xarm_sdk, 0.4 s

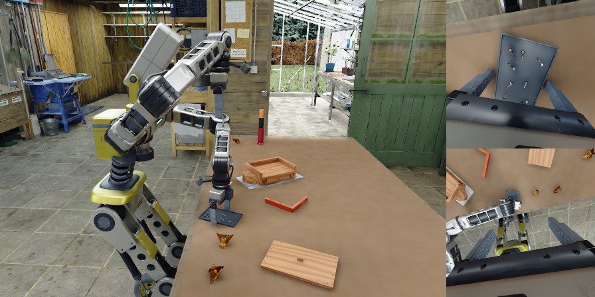R 363 -177 439, 0 0 -100, 0 -100 0, 110. L 363 -112 12, 0 0 -100, 36 93 0, 110. Base. Camera 436 -1165 646, -6 94 -32, 100 6 0
right.set_servo_cartesian([363.1, -177.0, 439.3, -179.9, -0.1, 0.1])
right.set_gripper_position(850)
left.set_servo_cartesian([362.7, -111.7, 12.2, 180.0, -0.2, 158.8])
left.set_gripper_position(848)
base.move(0.0, 0.0, 0.0)

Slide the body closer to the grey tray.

left.set_servo_cartesian([362.6, -111.7, 38.1, 180.1, -0.2, 158.8])
